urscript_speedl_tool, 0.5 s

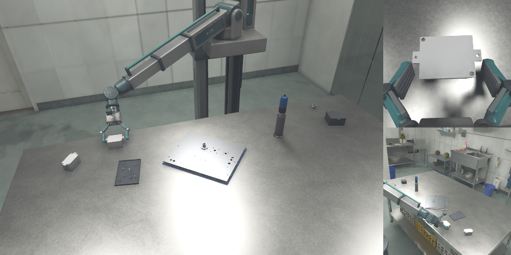R -389 812 1088, 12 70 -70, -99 0 -17, 96. Base. Camera 831, -2 57 82, 100 4 0

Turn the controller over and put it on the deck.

speedl(in_tool([0.000, 0.001, 0.000, 0.00, 0.00, 0.00]), a=5)
rq_move(109)
set_base([0.000, 0.000, 0.000])
